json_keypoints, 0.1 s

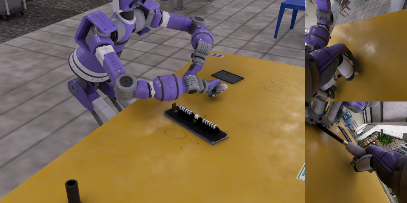R 614 44 8, 41 37 -83, 2 91 42, 0, tips 35 64 102, 20 40 65, 5 39 65, -10 38 58. L 460 58 -3, 28 -11 -95, 34 94 -1, 0, tips 19 -42 105, 19 -53 106, 6 -45 63, -10 -43 56. Base. Camera 1275 -1522 905, -49 73 -48, 84 54 -3
{"right": {"points": [565.5, -0.9, 108.3, 614.0, 34.8, 4.0, 614.5, 52.9, 12.4], "thumb": [34.6, 64.5, 101.9], "index": [20.3, 39.9, 65.4], "middle": [4.9, 39.2, 64.9], "ring": [-9.7, 37.6, 58.4]}, "left": {"points": [426.4, 70.4, 111.2, 463.5, 67.0, -3.3, 456.7, 48.1, -3.2], "thumb": [19.2, -41.6, 105.0], "index": [19.2, -53.1, 106.1], "middle": [6.5, -44.7, 63.1], "ring": [-10.2, -42.8, 56.3]}, "base": [0.0, 0.0, 0.000]}

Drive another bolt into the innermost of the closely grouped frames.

{"right": {"points": [562.3, 1.5, 107.2, 611.4, 37.0, 3.1, 611.7, 55.2, 11.4], "thumb": [34.3, 65.2, 101.4], "index": [21.2, 46.1, 57.4], "middle": [5.9, 47.2, 58.9], "ring": [-10.0, 44.4, 54.2]}, "left": {"points": [428.4, 70.4, 110.7, 466.1, 67.4, -3.6, 459.2, 48.2, -3.6], "thumb": [18.2, -43.6, 105.0], "index": [19.2, -51.4, 106.0], "middle": [6.5, -44.7, 64.7], "ring": [-10.2, -42.8, 57.7]}, "base": [0.0, 0.1, 0.000]}
